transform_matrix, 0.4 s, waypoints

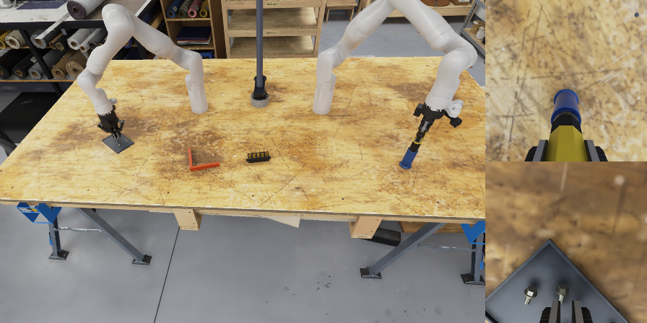R 320 -702 38, 0 0 -100, -18 98 0, 10. L 453 646 175, 0 0 -100, 84 -54 0, 31. Camera 1360 70 965, -68 -10 -73, -8 99 -5
right matrix: -0.983 -0.182 0.002 0.320 -0.182 0.983 -0.001 -0.702 -0.001 -0.002 -1.000 0.038; gripper: 0.010
left matrix: 0.538 0.843 0.001 0.453 0.843 -0.538 0.003 0.646 0.003 -0.001 -1.000 0.175; gripper: 0.031

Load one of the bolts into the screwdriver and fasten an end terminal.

right matrix: -1.000 -0.027 0.001 0.321 -0.027 1.000 0.000 -0.706 -0.001 0.000 -1.000 0.034
left gripper: 0.021
